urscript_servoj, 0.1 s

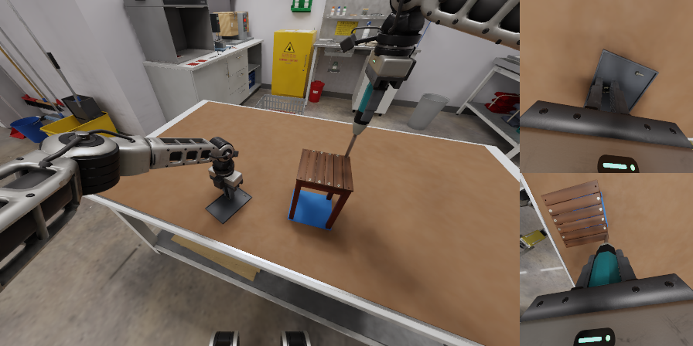R joints 110 38 -96 70 -78 102 -42, 530 -260 341, 0 -1 -100, 96 -27 0, 34. L joints 79 15 -111 58 -87 65 12, 538 115 15, 0 0 -100, -53 -85 0, 15. Torso joints 412. Base. Head 0 44. Camera 121 0 529, 72 0 -70, 0 -100 0
servoj([1.9188, 0.6684, -1.6735, 1.2201, -1.3612, 1.7766, -0.7372]) # right
rq_move(176) # right
servoj([1.3850, 0.2671, -1.9292, 1.0145, -1.5106, 1.1260, 0.2092]) # left
rq_move(221) # left
set_torso([0.412])
set_base([0.000, 0.000, 0.0000])
set_head([-0.0011, 0.7696])

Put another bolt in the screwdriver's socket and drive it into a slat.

servoj([1.9123, 0.6711, -1.6757, 1.2229, -1.3632, 1.7684, -0.7366]) # right
rq_move(252) # right
servoj([1.3811, 0.2508, -1.9242, 0.9862, -1.5048, 1.1316, 0.1957]) # left
rq_move(226) # left
set_base([0.000, 0.000, 0.0001])
